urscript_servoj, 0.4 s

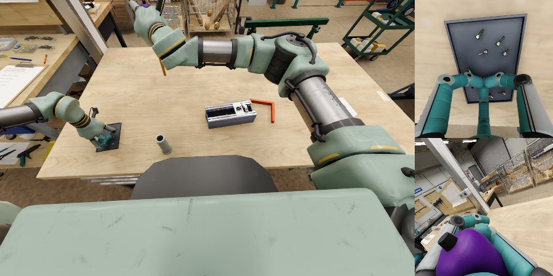R joints 89 4 -87 94 20 -70 -101, 650 183 396, 87 50 0, 22 -39 -90, 12, tips 0 3 136, -13 -8 57, 19 -13 86. L joints 92 69 -122 97 -113 70 -46, 427 459 1, 0 0 -100, 56 -83 0, 0, tips 0 9 131, 7 -4 131, -6 -4 130. Torso joints 327. Base. Camera 92 0 584, 49 -3 -87, -5 -100 0
servoj([1.5463, 0.0749, -1.5157, 1.6329, 0.3404, -1.2204, -1.7576]) # right
rq_move(234) # right
set_thumb([0.000, 0.003, 0.136]) # right
set_index([-0.013, -0.008, 0.057]) # right
set_middle([0.019, -0.013, 0.086]) # right
servoj([1.6071, 1.1958, -2.1325, 1.6880, -1.9638, 1.2238, -0.8050]) # left
rq_move(255) # left
set_thumb([0.000, 0.009, 0.131]) # left
set_index([0.007, -0.004, 0.131]) # left
set_middle([-0.006, -0.004, 0.130]) # left
set_torso([0.327])
set_base([0.000, 0.000, 0.0000])

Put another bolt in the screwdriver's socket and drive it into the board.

servoj([1.5511, 0.0759, -1.5151, 1.6352, 0.3540, -1.2228, -1.7621]) # right
rq_move(255) # right
set_thumb([0.000, 0.006, 0.134]) # right
set_index([0.015, 0.012, 0.020]) # right
set_middle([-0.021, 0.000, 0.022]) # right
servoj([1.6956, 1.2493, -2.0938, 1.7540, -1.9234, 1.2896, -0.9129]) # left
set_thumb([0.000, 0.008, 0.131]) # left
set_index([0.006, -0.004, 0.130]) # left
set_middle([-0.004, -0.003, 0.129]) # left
set_base([0.000, 0.000, -0.0004])
